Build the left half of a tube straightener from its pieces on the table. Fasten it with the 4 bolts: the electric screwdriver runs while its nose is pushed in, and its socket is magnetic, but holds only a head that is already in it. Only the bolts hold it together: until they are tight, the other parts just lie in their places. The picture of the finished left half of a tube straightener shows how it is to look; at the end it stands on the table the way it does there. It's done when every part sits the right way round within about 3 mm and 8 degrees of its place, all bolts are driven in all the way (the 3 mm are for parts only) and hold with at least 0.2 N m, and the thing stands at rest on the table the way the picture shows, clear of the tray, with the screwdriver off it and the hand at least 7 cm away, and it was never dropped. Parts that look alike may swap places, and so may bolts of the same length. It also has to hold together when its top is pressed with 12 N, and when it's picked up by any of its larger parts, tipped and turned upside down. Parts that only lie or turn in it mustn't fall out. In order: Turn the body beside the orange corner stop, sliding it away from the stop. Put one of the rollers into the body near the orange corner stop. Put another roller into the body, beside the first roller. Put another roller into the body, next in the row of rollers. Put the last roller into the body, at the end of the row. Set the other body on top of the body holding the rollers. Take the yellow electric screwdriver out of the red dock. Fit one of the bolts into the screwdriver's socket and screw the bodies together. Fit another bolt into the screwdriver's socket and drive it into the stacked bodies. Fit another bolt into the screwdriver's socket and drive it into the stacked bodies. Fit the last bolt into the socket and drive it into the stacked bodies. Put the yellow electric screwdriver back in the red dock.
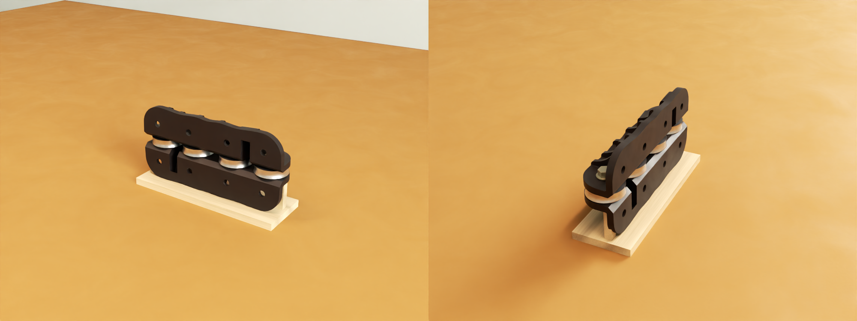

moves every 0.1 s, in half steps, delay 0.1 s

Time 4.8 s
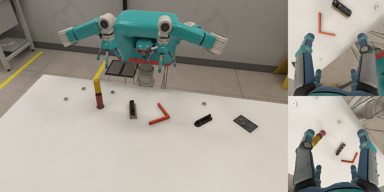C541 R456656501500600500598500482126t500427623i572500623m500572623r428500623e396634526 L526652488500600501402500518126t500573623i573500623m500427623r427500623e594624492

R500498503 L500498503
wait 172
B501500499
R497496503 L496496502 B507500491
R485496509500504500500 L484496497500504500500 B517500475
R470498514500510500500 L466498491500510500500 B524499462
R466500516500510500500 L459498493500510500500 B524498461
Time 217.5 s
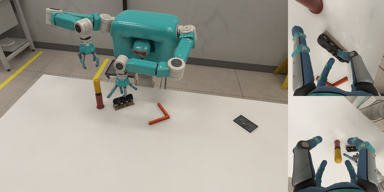C541 R427662499500600500593500463081t500449623i544500624m500543623r456500624e374615548 L472704487499600501454498589015t500514623i592500612m500486623r412500616e544653478

R538526435497490500500t500509500i494500500m500495500r506500500 L584478486500494500500t500506500m500494500
R531534450498492499500t500511500i496500500m500496500r504500500 L599486483500492500500i502500498
R521536468500494500500t500503500i494500499m500493499r506500499 L602492486500492500500t500505500i502500498m500494500r497500497
R511532483t500504499i490500498m500490498r510500498e511512486 L605498485501492498500t500504500i502500498m500495500r497500497
R505522497t500503499 L605500485501492498500t500505500m500494500
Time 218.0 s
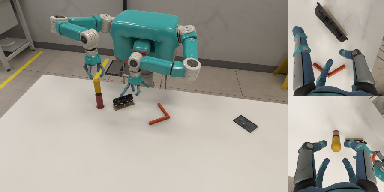C541 R436669483500600500596500471058t500463623i534500624m500534623r466500624e384620533 L493699483499600501449498586027t500520623i591500613m500480623r410500614e565651473

R502508501t500504499 L604498484500494497500m500496500
Rt500503501i506500501m500505501r494500501 L602496483498494499500t500504500m500496500
L602498480500492500500
Ri507500501 L601500477501492498500
L601500474501492498500
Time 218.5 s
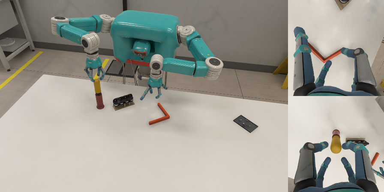C541 R436673482500600500596500472051t500466623i531500623m500530623r470500623e384621533 L521699478499600501443499582039t500526623i590500614m500474623r410500614e594650476

L602500473500492500500
Rm500501500 L602498473500494500500
L602498473498494499500
L601498474498492499500
L601500477500492500500
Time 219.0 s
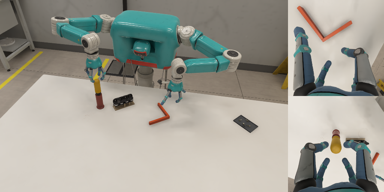C541 R436673482500600500596500472054t500466624i534500623m500533623r466500623e384621533 L549700470499600501438499578040t500527623i590500614m500473623r410500614e619645488

L605500482500492500500
L607498486501492498500
L606496491501492498500
L604496492498492499500
L605496495498492499500
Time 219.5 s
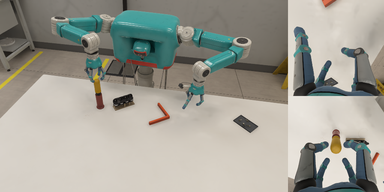C541 R436673482500600500596500472054t500466624i534500623m500533623r466500623e384621533 L577700465499600501432499573040t500527623i590500614m500473623r410500614e636634506

L603496497500494500500
L605498495500494500500
L606498494500492500500
L604498492498492499500
L604498490498492499500
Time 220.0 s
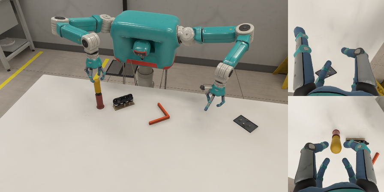C541 R436673482500600500596500472054t500466624i534500623m500533623r466500623e384621533 L605701464499600500427499568040t500527623i590500614m500473623r410500614e641622521

L604498487500492500500
L604498484500492500500
L605498482500492500500
L604500484500494497500
L597504486500494497500
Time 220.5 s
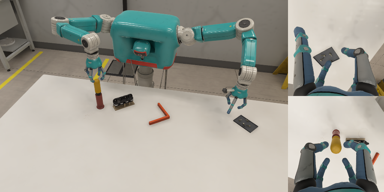C541 R436673482500600500596500472054t500466624i534500623m500533623r466500623e384621533 L633701459499600500422499563040t500527623i590500614m500473623r410500614e642618526

L584508486500494500500
L564518491500494500500
L543526494
L520528498
L504522501
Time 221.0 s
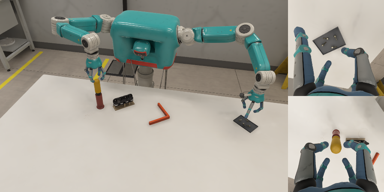C541 R436673482500600500596500472054t500466624i534500623m500533623r466500623e384621533 L653705456500600500419500559040t500527623i590500614m500473623r410500614e643624522

hold
hold
L500496500
hold
hold
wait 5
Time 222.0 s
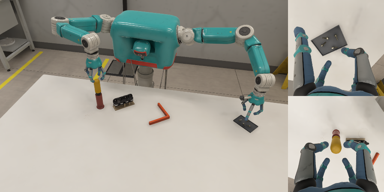C541 R436673482500600500596500472054t500466624i534500623m500533623r466500623e384621533 L654709456500600500419500559040t500527623i590500614m500473623r410500614e643626522

hold
hold
hold
hold
hold
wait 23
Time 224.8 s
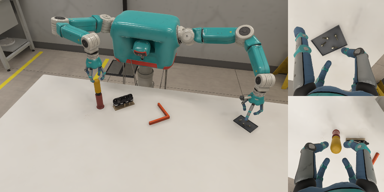C541 R436673482500600500596500472054t500466624i534500623m500533623r466500623e384621533 L654709456500600500419500559040t500527623i590500614m500473623r410500614e643626522

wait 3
R499502502t500497500i503500500m500503500r497500500
R499520502
R499540502
R502554501
R502560501
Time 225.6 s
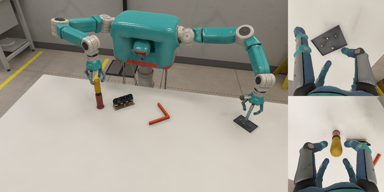C541 R436677482500600500596500472059t500464624i536500623m500536623r464500623e384624533 L654709456500600500419500559040t500527623i590500614m500473623r410500614e643626522

R502556501
R500548503
R500534503
R500522503
R500510500
